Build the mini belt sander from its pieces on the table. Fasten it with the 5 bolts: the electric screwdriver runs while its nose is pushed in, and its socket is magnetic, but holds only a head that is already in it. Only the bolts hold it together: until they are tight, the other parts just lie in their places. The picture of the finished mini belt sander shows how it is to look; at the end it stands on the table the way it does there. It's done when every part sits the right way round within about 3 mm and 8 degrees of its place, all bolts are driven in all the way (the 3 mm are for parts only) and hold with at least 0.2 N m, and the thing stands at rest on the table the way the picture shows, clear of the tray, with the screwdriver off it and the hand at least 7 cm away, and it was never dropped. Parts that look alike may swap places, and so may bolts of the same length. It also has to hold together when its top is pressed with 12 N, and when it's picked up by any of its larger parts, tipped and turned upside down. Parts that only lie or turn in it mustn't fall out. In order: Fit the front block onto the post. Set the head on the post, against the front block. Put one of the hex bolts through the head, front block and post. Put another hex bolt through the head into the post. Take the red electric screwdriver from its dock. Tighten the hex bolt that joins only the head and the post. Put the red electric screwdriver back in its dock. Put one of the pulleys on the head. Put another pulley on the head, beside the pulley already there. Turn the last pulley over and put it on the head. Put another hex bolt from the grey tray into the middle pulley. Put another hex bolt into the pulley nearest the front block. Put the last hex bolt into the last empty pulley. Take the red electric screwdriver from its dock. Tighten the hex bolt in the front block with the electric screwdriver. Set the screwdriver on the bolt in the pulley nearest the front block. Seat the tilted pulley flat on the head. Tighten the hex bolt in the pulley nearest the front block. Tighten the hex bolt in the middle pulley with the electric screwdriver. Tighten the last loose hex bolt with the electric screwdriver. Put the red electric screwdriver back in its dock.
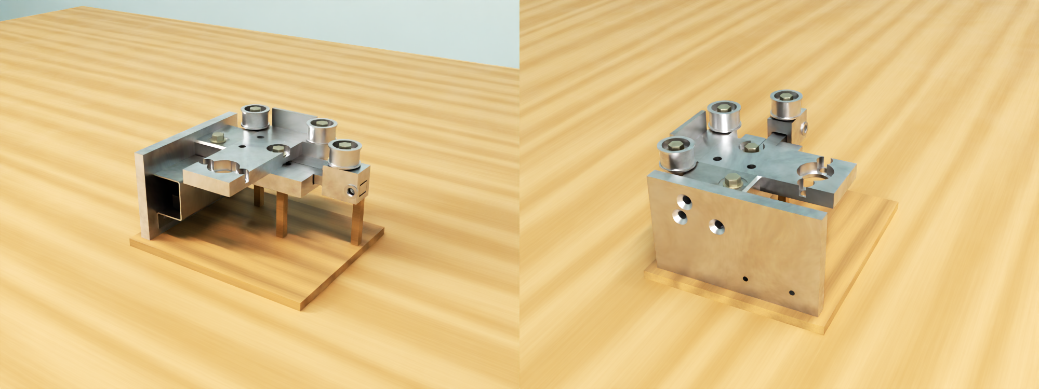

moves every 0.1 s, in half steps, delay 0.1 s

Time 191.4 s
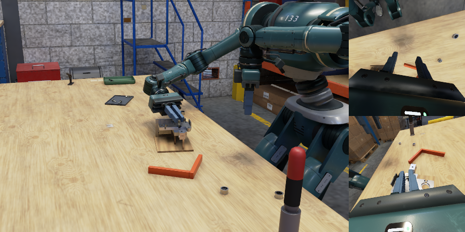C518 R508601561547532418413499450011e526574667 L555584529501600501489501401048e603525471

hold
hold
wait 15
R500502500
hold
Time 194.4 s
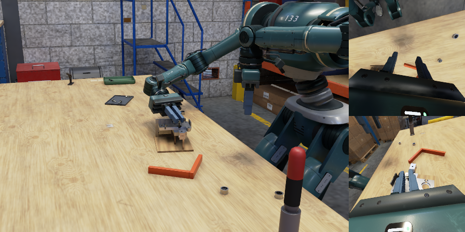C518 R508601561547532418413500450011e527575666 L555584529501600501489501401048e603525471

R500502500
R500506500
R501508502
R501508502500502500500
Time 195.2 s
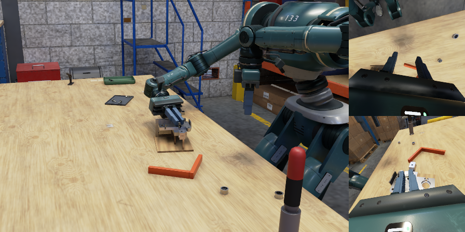C518 R508604561546532417413500451011e528576666 L555584529501600501489501401048e603525471

hold
hold
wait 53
R500500500500500500514
R500500500500500500508
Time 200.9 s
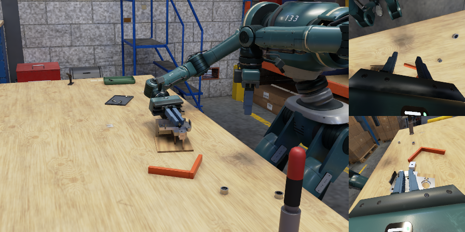C518 R508604561546532418413500451011e528576666 L555584529501600501489501401048e603525471

hold
hold
R498496501 L500500493500496500522
R498490504 L501500482500488500500
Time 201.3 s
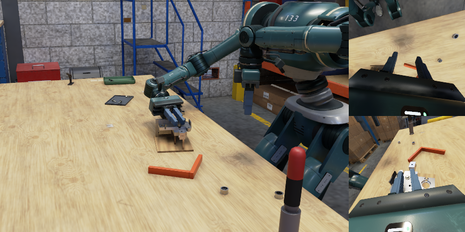C518 R508604561546532418413500451019e528576666 L555584529501600501490501401054e603525470

R494480509 L503500460500474500500
R490470517 L505502436500460500500
R486458528 L505502419500448500500
R486450538 L507502411500444500500
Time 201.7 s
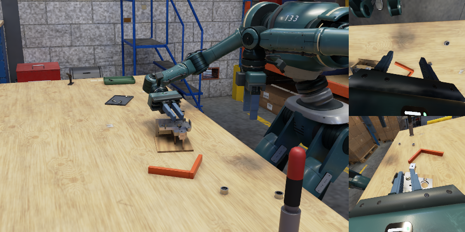C518 R506598565546533418413500451019e527574670 L556585517500600502516502401070e614527468

R492444540 L504502408500442500500
R508440534 L503502406500440500500
R520438530 L501504407500440500500
R526438528 L501506407499440498500
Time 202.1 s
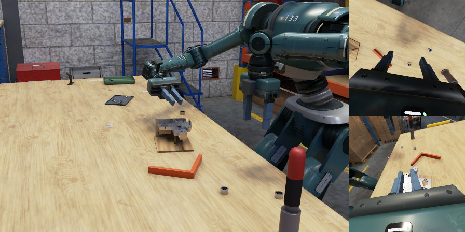C518 R507585572546533417413500451019e527569678 L557585497500600502556502417070e626529466

R527438527 L503506409497440500500
R526438525 L503504406498440501500
R525436527 L503504406498442501500
R526436528 L501506407500442500500
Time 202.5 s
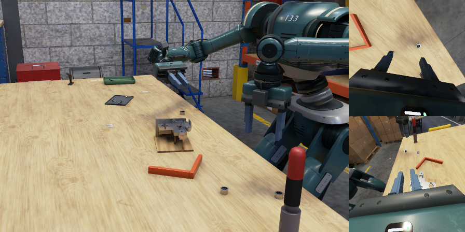C518 R513572578546533417413500451019e528563687 L557586477499600502585502448070e632530467

R526438528 L500506408500442500500
R526438528 L501508407500440500500e500496500
R526442525 L503506406498444501500
R522448523 L503506406497452500500
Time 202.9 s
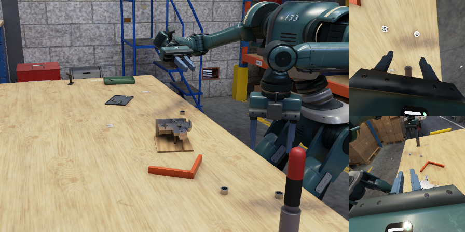C518 R518559584546533417413500451019e530557693 L557587458498600502599502488070e632530467

R517456520 L505504412499464498500
R513462515 L503500423500482500500
R510472510 L505498442498494501500
R506480508 L502500462
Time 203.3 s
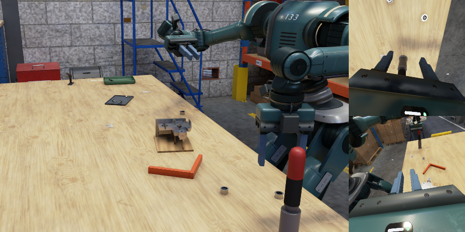C518 R521551587546532417413500451019e530554697 L558588442498600501600501505070e630530466

R504490505 L500500480
R502496503 L500500493
hold
hold
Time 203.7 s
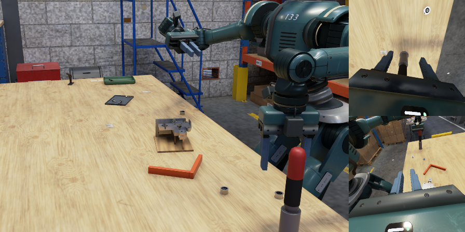C518 R522550588546532418413500451019e531553697 L558588439498600501600502505070e629530466

hold
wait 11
L500500497500500500484
L501500487
L499500476
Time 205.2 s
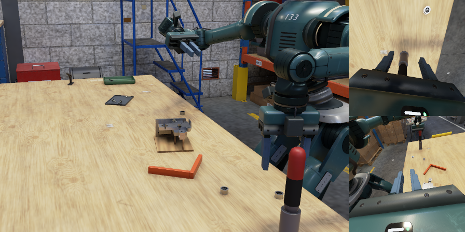C518 R522550588546532418413500451019e531553697 L559588438498600500600502505058e629530466

L500500460
L501500447
L503500443
L504500448
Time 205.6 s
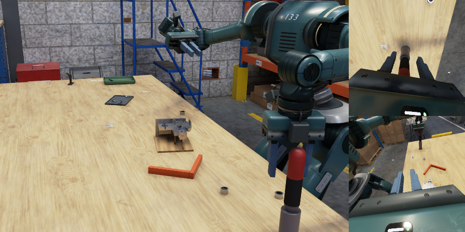C518 R522550588546532418413500451019e531553697 L559588428498600501600502505054e624531466

L502500459
L500502473
L499502486
hold
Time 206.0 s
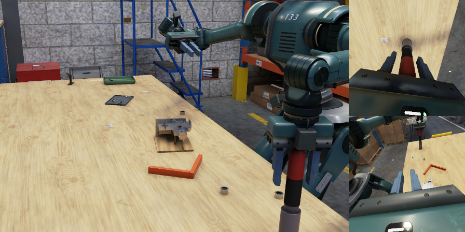C518 R522550588546532418413500451019e531553697 L559588422498600501600502505054e620531467

hold
L500500500500500500460
L500500500500500500460
L500500500500500500460
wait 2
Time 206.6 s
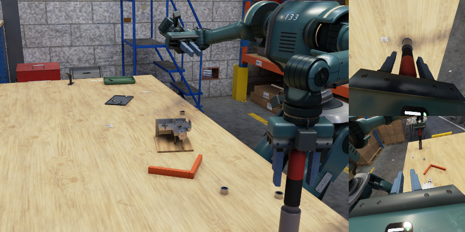C518 R522550588546532418413500451019e531553697 L559588422498600501600502505054e620531467

L501500502500500500460
L501500502500500500460
L500500500
hold
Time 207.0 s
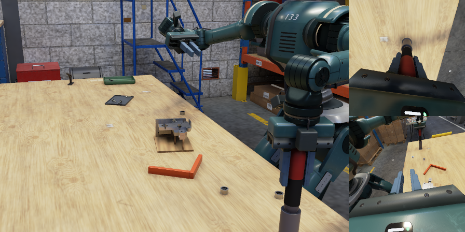C518 R522550588546532418413500451019e531553697 L559588422499600501600501505031e620531467

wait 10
L498498501
L500486500
L500470500
L500446500
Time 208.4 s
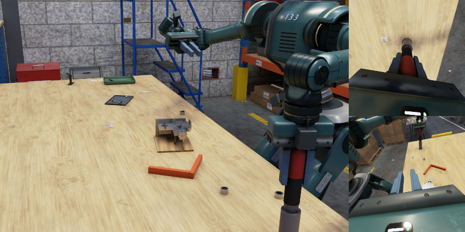C518 R522550588546532418413500451019e531553697 L559586422499600501600501504031e620530467

L499428498
L500418500
L501420502
L501422504
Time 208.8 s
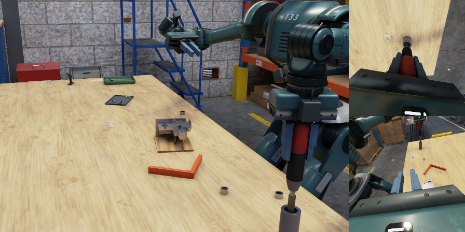C518 R522550588546532418413500451019e531553697 L559570422498600501600502504031e619526467

L493430515
L482452546
L470476574
L468492588e516496498
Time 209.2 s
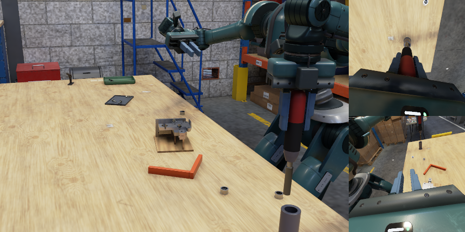C518 R522550588546532418413500451019e531553697 L557561428498600500600502505031e619523467

L468498588
L471502579
L476502565
L483500545
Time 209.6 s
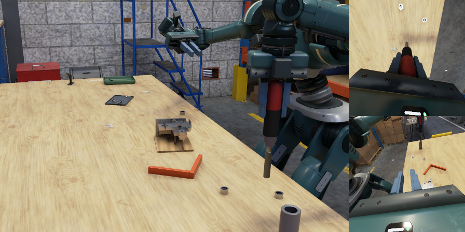C518 R522550588546532418413500451019e531553697 L550560446498600500600502505031e621523467

L490498527
hold
L498498504
hold
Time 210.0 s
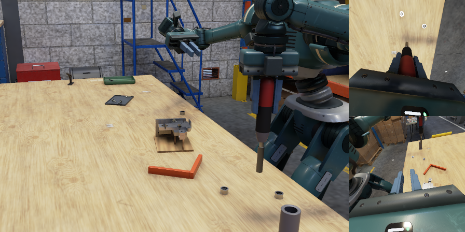C518 R522550588546532418413500451019e531553697 L549560450498600501600502505031e620523467

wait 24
R500498500 L500498503
R500492500 L495498514
R500484503 L490498530
R495478514 L480496554
R490478530 L472496573
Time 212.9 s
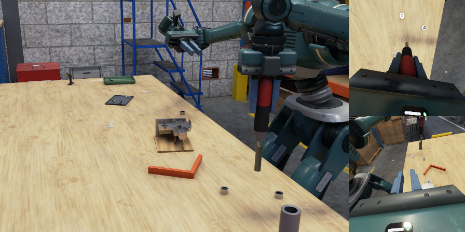C518 R522548588547532418413500451019e531552698 L547561454498600501600502505031e619523467

R482488550 L464498586
R480502564 L463500592e468488506
R478510571 L463498594
R477512574 L464496596
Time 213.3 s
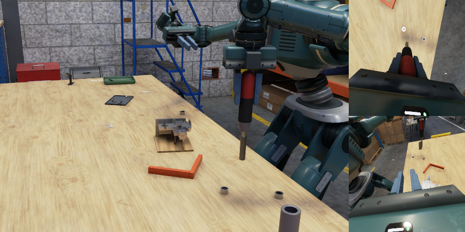C518 R518546599546532417413500451019e536550705 L540561472499600500600501505031e613522468

R477510574 L464498596
R479512573 L464500596
R478510568 L464500596
R481510561 L464500593
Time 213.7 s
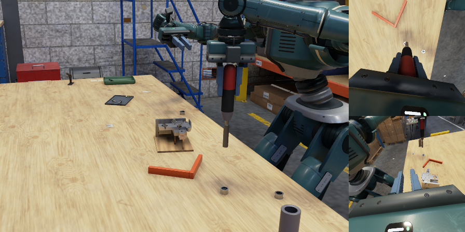C518 R514548612546532417413500451019e541548710 L534561489498600500600502505031e605521470

R484506549 L463500592e440484527
R487504537 L463500592
R491502524 L463498594
R493502515 L464498596
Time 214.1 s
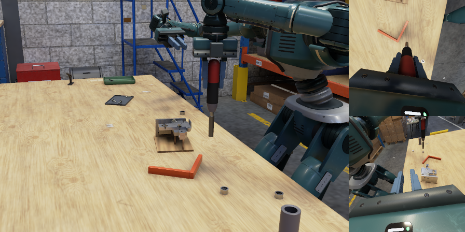C518 R510550623546532417413500451019e544546713 L525561511499600500600501505031e589518478

L467498596
L468500598
L467502596
L465502595e439488559
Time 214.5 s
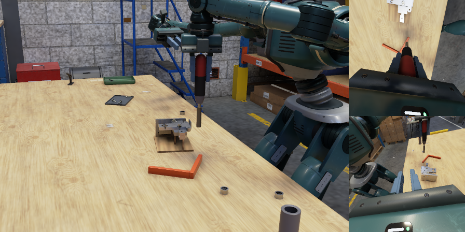C518 R510550625546532418413500451019e544546713 L518561531499600500600501505031e575516488

L464500596
L463500594
L463502592
L465504580
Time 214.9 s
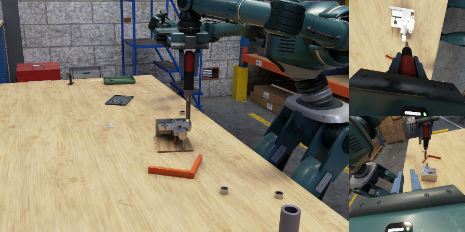C518 R510550625546532418413500451019e544546713 L511562551499600500600501505031e564515502

L475518561
L486532535
L495532514
L500520503
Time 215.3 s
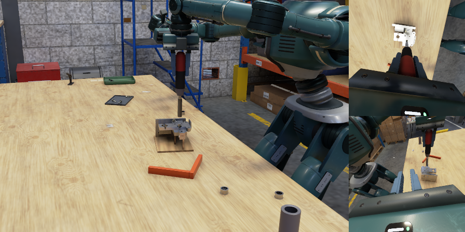C518 R510550625546532418413500451019e544546713 L506566562499600500600501505031e559517509

L502508499
hold
hold
hold
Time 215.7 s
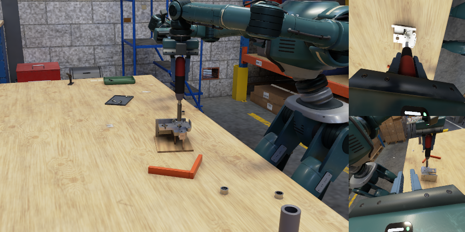C518 R510550625546532418413500451019e544546713 L506569562498600501600502505031e559518509

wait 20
L500500500
L500506500
L500512500
L500514500
L500512500
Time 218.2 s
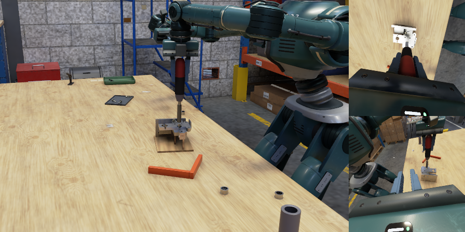C518 R510550625546532418413500451019e544546713 L506571562498600501600502505031e559519509

L500512500
L500512500
L500516500
hold
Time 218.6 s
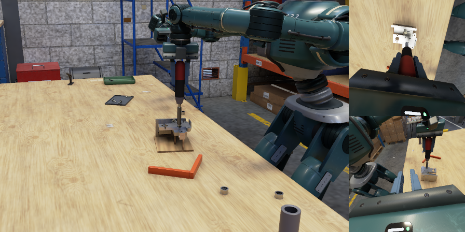C518 R510550625546532418413500451019e544546713 L506572562498600501600502505031e559520509

L499512498
L500508500500500500500
L498510501
L498512501
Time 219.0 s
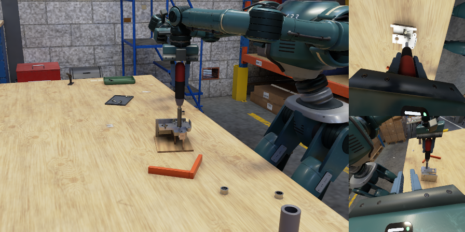C518 R510550625546532418413500451019e544546713 L506573562499600500600501505031e558520509

hold
L500512500
L500512500
hold
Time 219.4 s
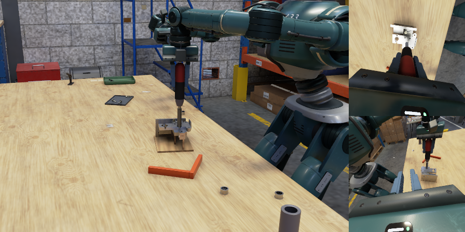C518 R510550625546532418413500451019e544546713 L506574562499600500600501505031e558521509

L499512498
L499514498
hold
hold
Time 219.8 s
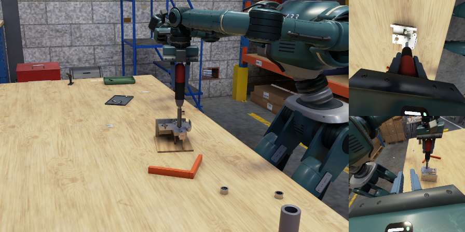C518 R510550625546532418413500451019e544546713 L506574562499600500600501505031e558521509

L498514501
hold
hold
hold
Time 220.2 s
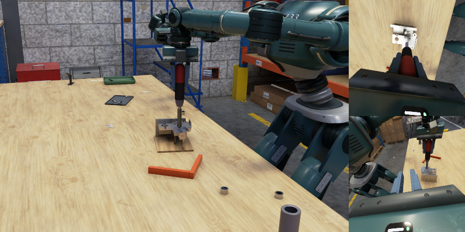C518 R510550625546532418413500451019e544546713 L506574562499600500600501505031e558521509

L500514500
hold
hold
L499514498
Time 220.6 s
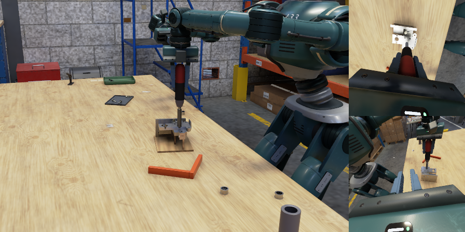C518 R510550625546532418413500451019e544546713 L506575562499600500600501505031e558521509

hold
L500514500
L498514501
hold
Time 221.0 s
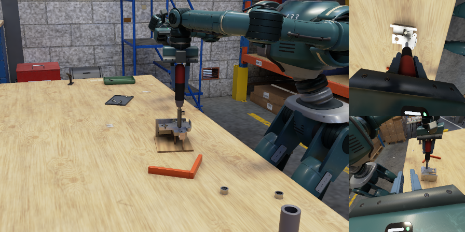C518 R510550625546532418413500451019e544546713 L506575562499600500600501505031e558521509

hold
hold
hold
hold
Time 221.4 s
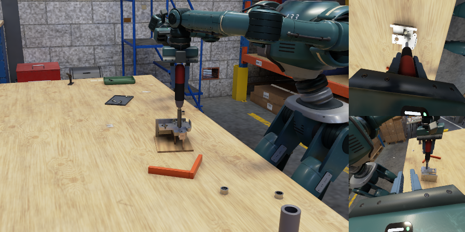C518 R510550625546532418413500451019e544546713 L506575562499600500600501505031e558521509

L500512500e498540497
Re501494502 L500514500
hold
hold
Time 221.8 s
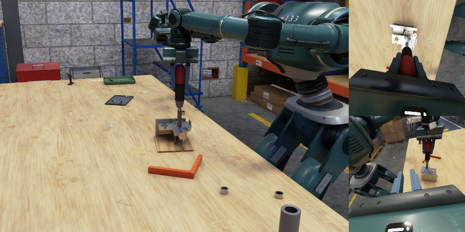C518 R510550625546532418413500451019e544545714 L506575562499600500600501505031e558525509

hold
hold
hold
L500514500
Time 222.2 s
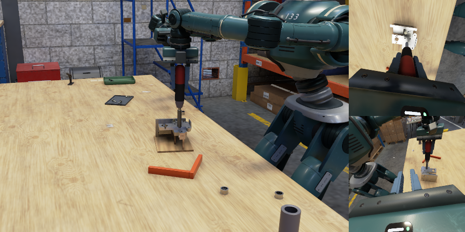C518 R510550625546532418413500451019e545546714 L506575562499600500600501505031e558525509

hold
hold
hold
hold
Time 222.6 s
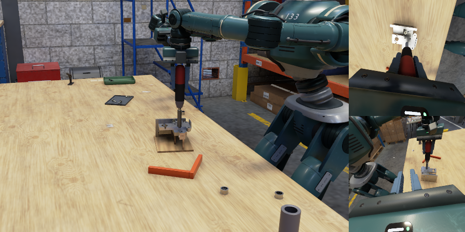C518 R510550625546532418413500451019e545546714 L506575562499600500600501505031e558525509

hold
hold
hold
L500510500
L499504498
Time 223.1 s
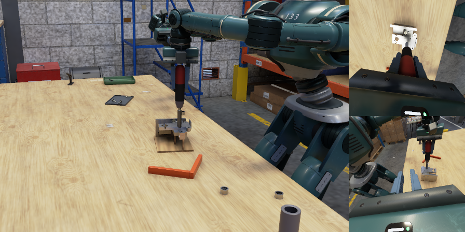C518 R510550625546532418413500451019e544546714 L506575562499600500600501505031e558525509

L500496497
L502494496
L503496498
L500496497
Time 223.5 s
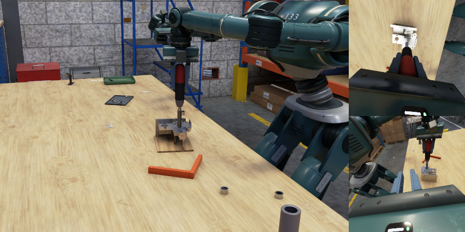C518 R510550625546532418413500451019e544546714 L506574562498600501600502505031e558524508

L502492499
L502490499
L500484500
L500482500
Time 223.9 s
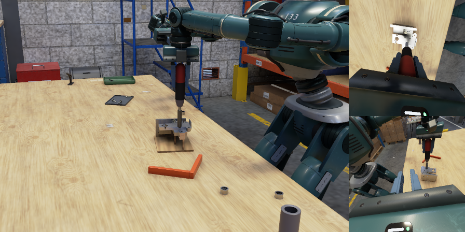C518 R510550625546532418413500451019e544546714 L506574562498600501600502505031e558524508

L500484500
hold
hold
hold
